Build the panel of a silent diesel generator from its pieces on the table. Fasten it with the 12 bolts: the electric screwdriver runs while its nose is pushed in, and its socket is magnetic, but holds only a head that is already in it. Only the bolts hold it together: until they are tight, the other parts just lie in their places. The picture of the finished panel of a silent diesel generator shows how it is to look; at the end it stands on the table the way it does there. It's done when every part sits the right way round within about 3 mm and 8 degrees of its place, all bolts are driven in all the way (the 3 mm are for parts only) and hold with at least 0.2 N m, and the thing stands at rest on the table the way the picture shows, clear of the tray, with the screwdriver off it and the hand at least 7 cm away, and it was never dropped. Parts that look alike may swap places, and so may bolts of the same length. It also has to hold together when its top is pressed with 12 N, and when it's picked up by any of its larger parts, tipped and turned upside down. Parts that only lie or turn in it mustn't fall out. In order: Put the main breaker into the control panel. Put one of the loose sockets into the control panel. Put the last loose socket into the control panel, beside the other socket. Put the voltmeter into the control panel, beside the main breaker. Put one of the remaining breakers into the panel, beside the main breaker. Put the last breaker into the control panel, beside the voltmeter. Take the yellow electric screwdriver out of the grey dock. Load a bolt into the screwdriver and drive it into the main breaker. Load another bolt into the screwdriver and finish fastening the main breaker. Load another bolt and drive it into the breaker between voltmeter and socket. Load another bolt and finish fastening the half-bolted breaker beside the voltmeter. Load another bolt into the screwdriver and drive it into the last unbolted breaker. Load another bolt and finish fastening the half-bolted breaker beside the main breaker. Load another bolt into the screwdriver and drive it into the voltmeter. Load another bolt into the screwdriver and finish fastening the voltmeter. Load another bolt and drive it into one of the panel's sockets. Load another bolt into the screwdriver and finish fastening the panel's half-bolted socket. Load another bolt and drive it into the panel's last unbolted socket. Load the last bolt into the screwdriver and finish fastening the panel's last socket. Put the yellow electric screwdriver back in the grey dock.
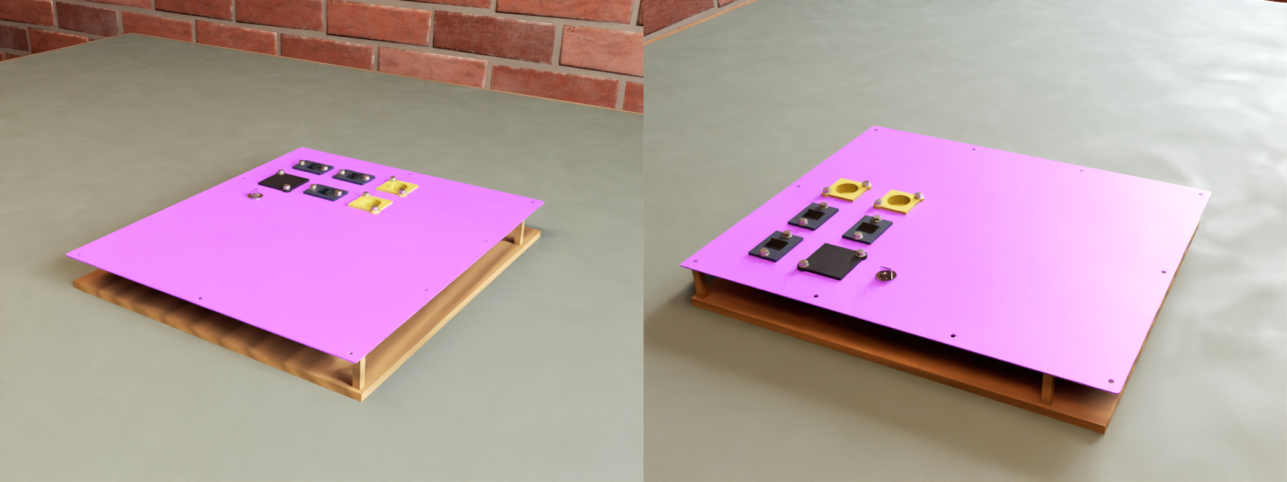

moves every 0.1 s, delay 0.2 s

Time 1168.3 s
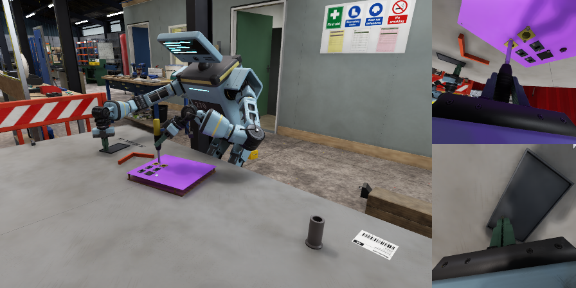C519 R343629607500600500596500526002e377575677 L431598541427568498502500400030e543590542

L500506500
hold
L500505500
hold
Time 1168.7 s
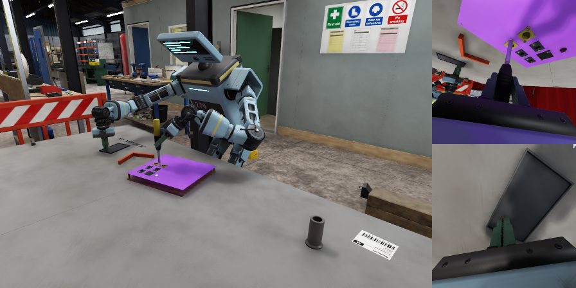C519 R343629607500600500596500526002e377575677 L431598541427568498502500400030e543590542

hold
hold
hold
hold
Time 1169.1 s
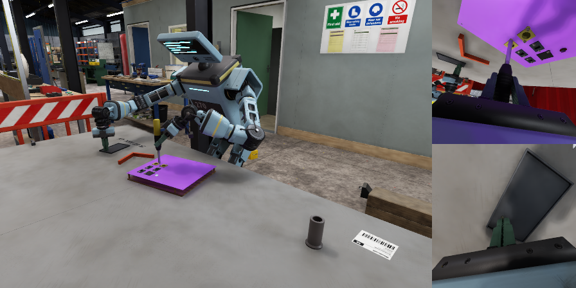C519 R343629607500600500596500526002e377575677 L431598541427568498502500400030e543590542

hold
hold
hold
L500505500500500499500
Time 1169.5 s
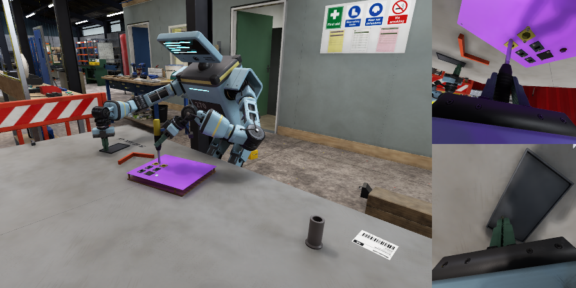C519 R343629607500600500596500526002e377575677 L431598541427568498502500400030e543590542

hold
hold
L499504500
L499502500
L499499500
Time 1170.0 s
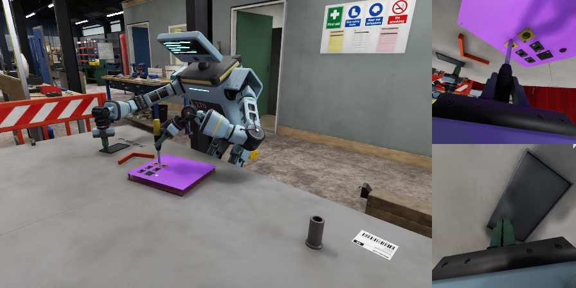C519 R343629607500600500596500526002e377575677 L431598541427568498503500400030e543590542

L499499500
hold
hold
hold
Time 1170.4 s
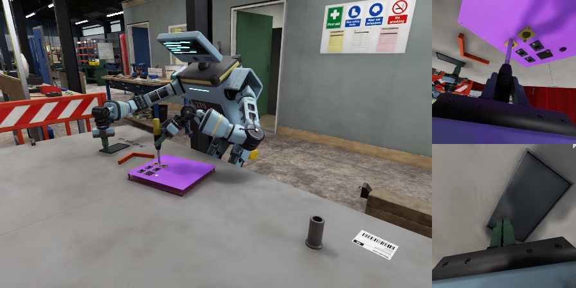C519 R343629607500600500596500526002e377575677 L431597541428569498503500400030e542590542

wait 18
R500500500 L499499500
R500497500 L498489500
R500493500 L497477500
R501488499499498499500 L495467501500499501500
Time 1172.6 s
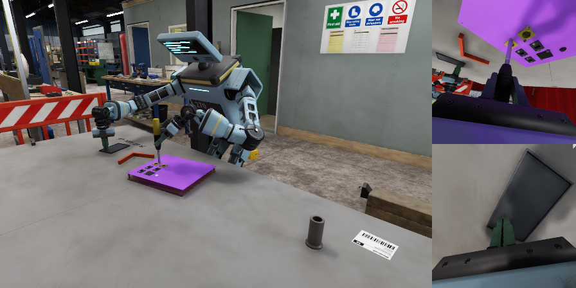C519 R343629607500600500596500526002e377575677 L431597541428569498503500400030e542590542

R502486498499494498500 L492468504500498500500
R504487497497487497500 L486470508500495501500
R507489495496480495500 L480474511500492501500
R510493493494474493500 L473478516500489500500
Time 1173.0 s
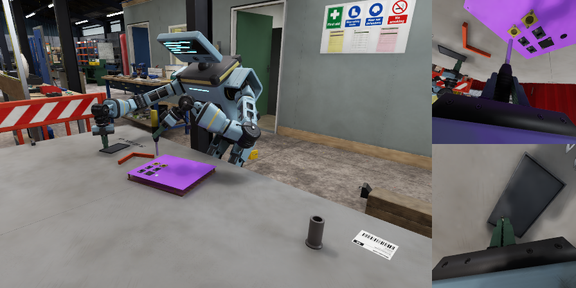C519 R343626607501600499596499529002e376574677 L430588541428569497504500400030e536586539

R512496491493470492500 L468479519500486500500
R512499491492469492500 L465484523500485500500
R513498491490468493500 L464489524500484500500
R513498491488468494500 L463495524499483500500
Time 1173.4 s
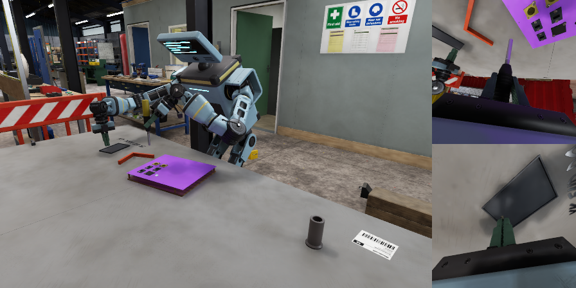C519 R347621604513599494577494564002e376572676 L418576548429569485520500402030e518582540

R512499491487469494500 L463502524499484500500
R512499491486469494500 L466508522500486501500
R512498490485470495500 L472512517500488501500
R512498490483471496500 L482515511500491500500
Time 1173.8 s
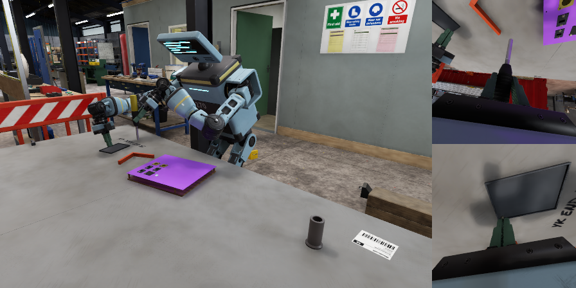C519 R353621600528595487538502592002e376572674 L401574558436569468544500410030e495579549

R512498490482471497500 L490515507500495500500
R512498490481472498500 L496511503
R512497490480473498500 L500506501
R512497491479473499500 L501502500
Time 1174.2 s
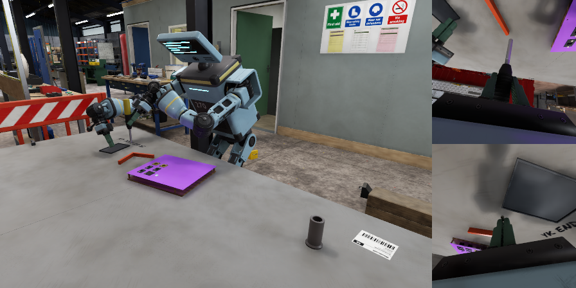C519 R358620596542588479495525597002e378573672 L392580564440569459556500417030e486580557

R512497491478474499500
R512497491476475500500
R512497491475477501500
R513497491474478501500
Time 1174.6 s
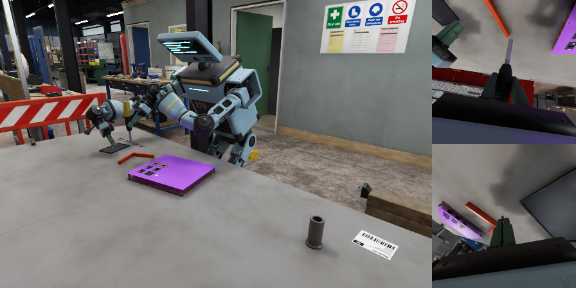C519 R364619592554579472459554574002e379575669 L392582564440569459556500417030e486581558

R512496490474478502500
R511497490473479503500
R511497490472481504500
R512497491471483505500
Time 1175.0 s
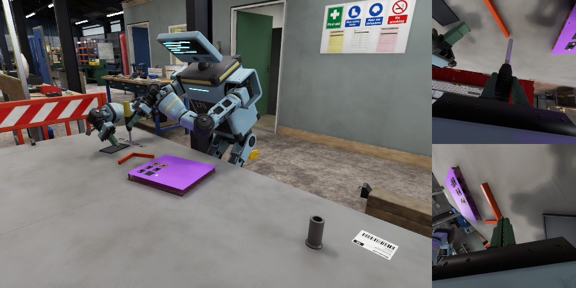C519 R368617588563569464441572536002e381577668 L392582564440569459556500417030e486581558

R512496491470484505500
R512497490470485506500
R511496489469487507500
R511496490469488508500
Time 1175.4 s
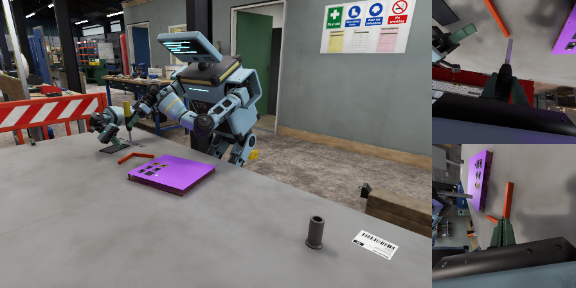C519 R374616583571554455433571479002e383581668 L392582564440569459556500417030e486581558

R511496490469489509500
R511496489469491509500
R512496489470493509500
R513497488474495508500
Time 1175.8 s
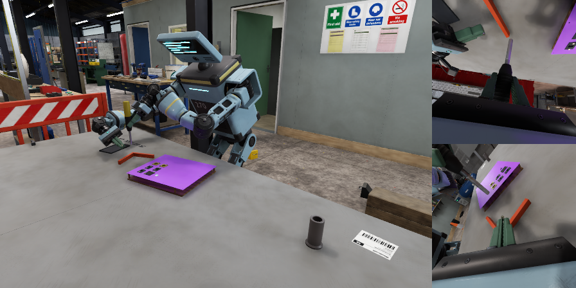C519 R379614579575539447434543439002e386586668 L392582564440569459556500417030e486581558

R514498487480496507500
R517499485487497505500
R519500484493499502500
R517501485497500501500
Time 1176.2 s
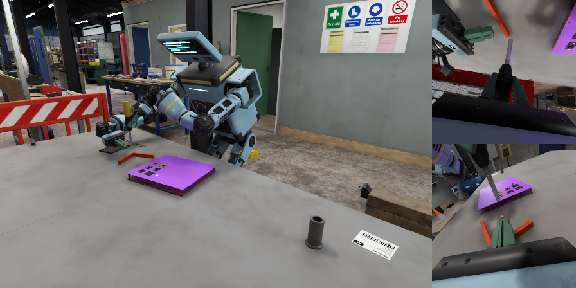C519 R384613573576526440437507423002e390591666 L392582564440569459556500417030e486581558

R515501488
R511501492
R508501495500500500500
hold
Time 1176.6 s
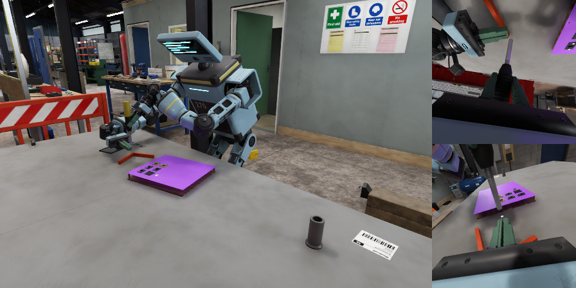C519 R392613567576524439438500422002e394593663 L392582564440569459556500417030e486581558

hold
hold
hold
R500500500
hold
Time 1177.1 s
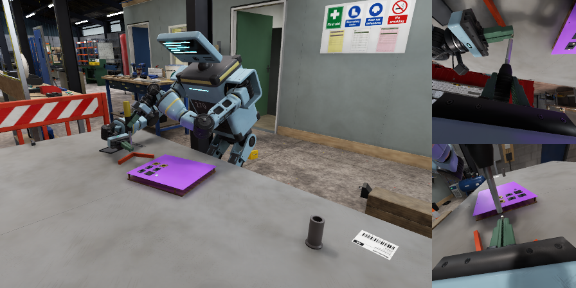C519 R394613565576524439438500422002e394593663 L392582564440569459556500417030e486581558

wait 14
L501501500
L501503500
L501504499e502500498
L501504499
L501503499
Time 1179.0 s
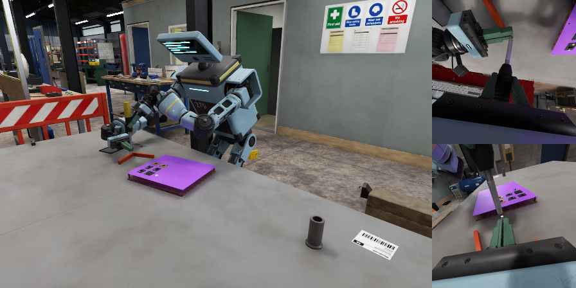C519 R394613565576524439438500422002e394593663 L392583564440569459556500417030e486581558

L501504500
L501504500
L500504500
L500504500
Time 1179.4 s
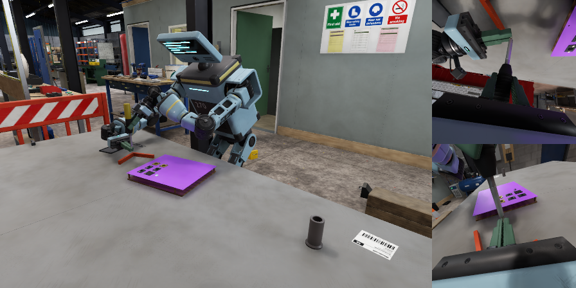C519 R394613565576524439438500422002e394593663 L393584564440569459556500417030e487582557

L501499500
hold
L500498501
hold
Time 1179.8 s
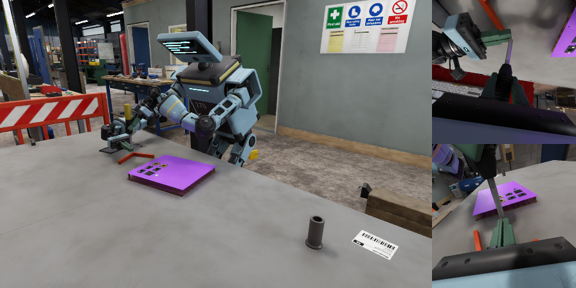C519 R394614565576524439438500422002e394593663 L393585564440569459556500417030e488583557

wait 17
L500500500
L499500500500501500500
L500500500500504500500
L500500500500507500500
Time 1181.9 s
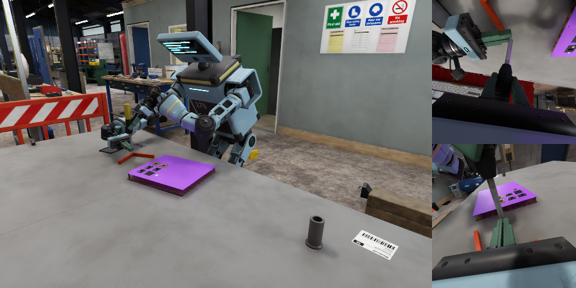C519 R394613565576524439438500422002e394593663 L393585564440569459556500417030e487582557

L500500501500510500500
L499499501500514500500
L499499501500517500500
L500499501500517500500
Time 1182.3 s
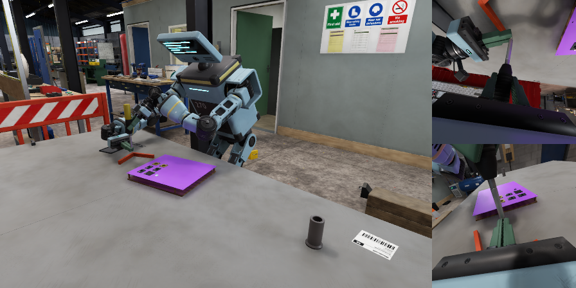C519 R394614565576524439438500422002e394593663 L392585564436569466548500412030e490583555

L501499501500518500500
L501499501500518500500
L500500502500518500500
L500500502500518500500
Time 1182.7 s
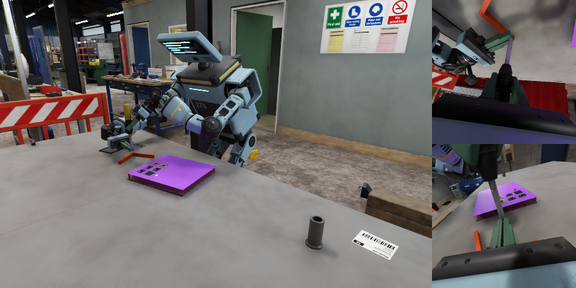C519 R394613565576524439438500422002e394593663 L392585564430569481526500403030e495583551

L500500502500518500500
L501500501500518500500
L501500502500518500500
L501500501500517500500
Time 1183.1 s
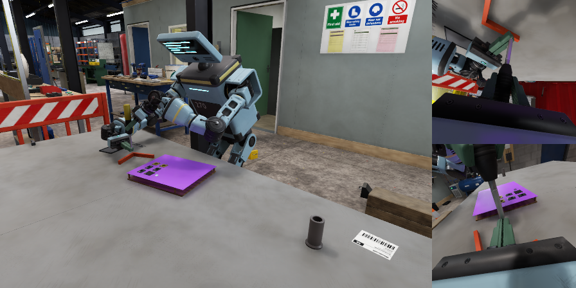C519 R394614565576524439438500422001e394593663 L392586565428569504495501400030e499582548

L501500501500518500500
L501500501500518500500
L501500502499518499500
L501500502499518499500
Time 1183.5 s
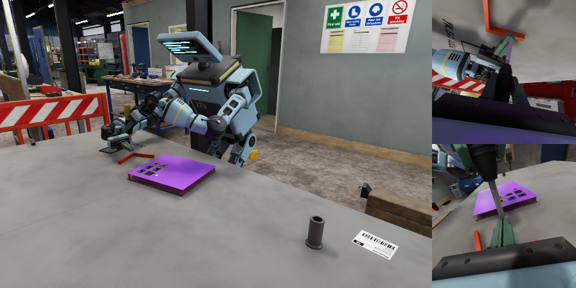C519 R394614565576524439438500422001e394593663 L392586566431568524468501405030e500580547

L501500501500518500500
L501500501500511500500
L500500500500496500500
L500500499500487500500
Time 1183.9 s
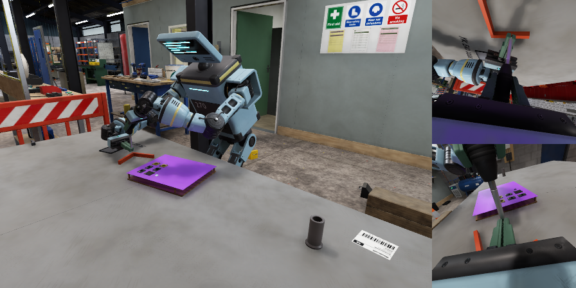C519 R394614565576524439438500422002e394593663 L392586566441569542442500418030e496577547

L500499499500487500500
L500500499500491499500
hold
hold
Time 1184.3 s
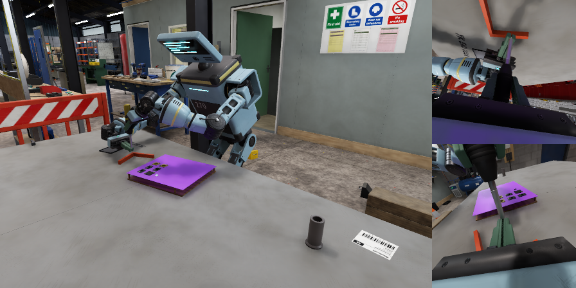C519 R394614565576524439438500422002e394593663 L392586566436569535452500412030e498579547

L501500500500500500500
hold
hold
hold
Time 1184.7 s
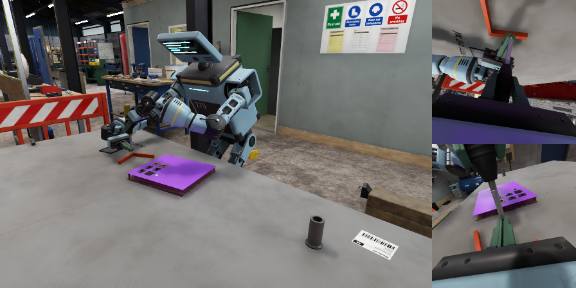C519 R394614565576524439438500422002e394593663 L392586566435569532455500411030e499579547

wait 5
R500500500500500500515
R500500500500500500508
hold
hold
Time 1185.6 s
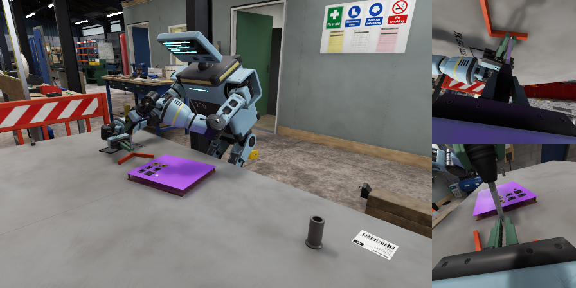C519 R394613565576524439438500422015e394593663 L392586566435569532455500411030e499579547

L500498500
hold
hold
hold
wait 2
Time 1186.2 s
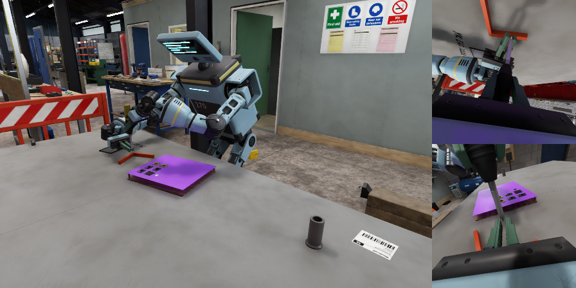C519 R394614565576524439438500422009e394593663 L392586566435569532455500411030e499579547

hold
hold
hold
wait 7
R498499501 L500498500
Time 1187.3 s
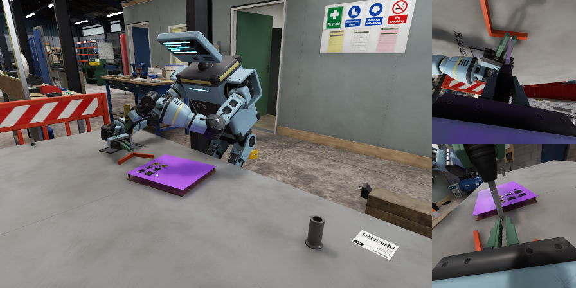C519 R394614565576524439438500422009e394593663 L392586566435569532455500411030e499579547

R496498504 L500497501
R492497507 L502496499500499500500
R487495511 L506495496500498500500
R482490515500500500505 L512496490500495500500
R477485518 L519498484500491501500
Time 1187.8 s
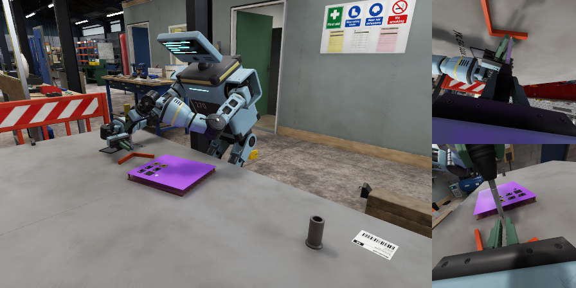C519 R392613567576524439438500422009e393593664 L392585566435569532456500410030e499579547

R475479520 L526501478500489501500
R473472521 L533505472501486500500
R473468522500500500506 L536508469501484500500
R473464523 L537509468500484500500
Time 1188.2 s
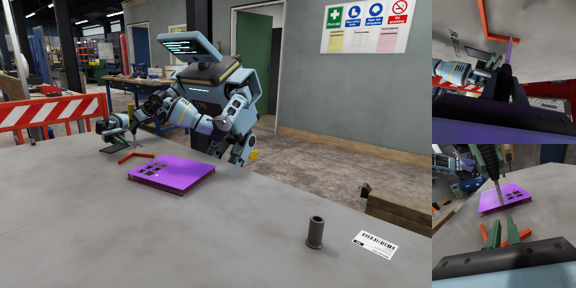C519 R382606574576524439437500422014e388590669 L400585559431569524467500406030e508581543

R473464523500499500505 L534509470500486500500
R472462523 L530509474500487500500
R473465521500500499505 L523508480500489500500
R476469519 L515508488500493500500
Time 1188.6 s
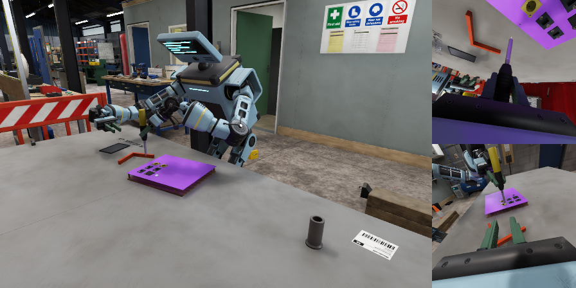C519 R370591585576524439438500422025e381583674 L416589545428569507490500400030e525584540

R481475515 L508506493500496500500
R488483509 L503504497
R493490505 L501503500
hold
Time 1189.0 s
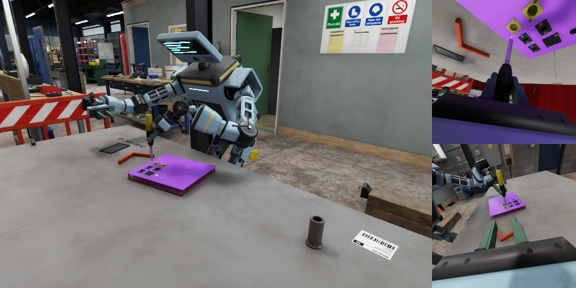C519 R360579592576524439437500422030e376574676 L423592539427569499502501400030e534586540

hold
hold
hold
hold
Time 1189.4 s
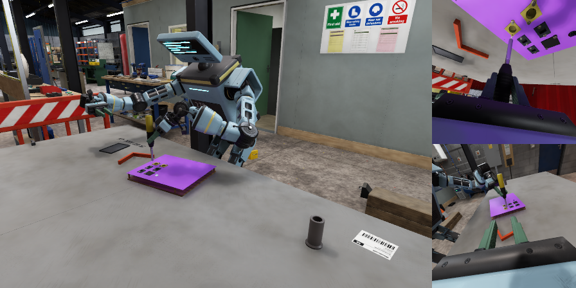C519 R358575594576524439438500422030e376572676 L424593539427569498503500400030e534587540

hold
hold
hold
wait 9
L500500499
